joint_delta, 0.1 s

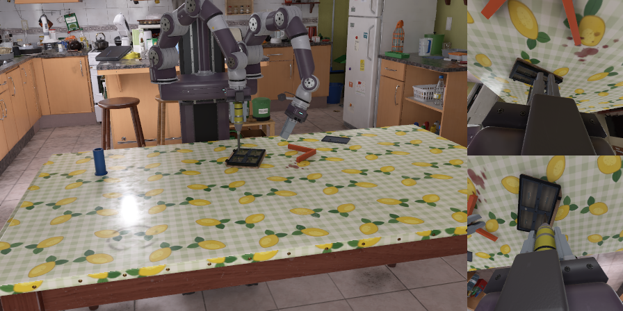R joints -39 31 20 94 0 35 39, 381 73 169, 0 0 -100, 0 -100 0, 37. L joints 24 38 31 89 40 41 30, 419 250 99, 0 -46 -89, 100 -2 1, 9. Torso joints 725. Base. Camera 2035 -251 602, -93 17 -33, 19 98 -3

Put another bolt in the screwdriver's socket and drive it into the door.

R500501502501501496501490 L549510486491421479522501 B500500500
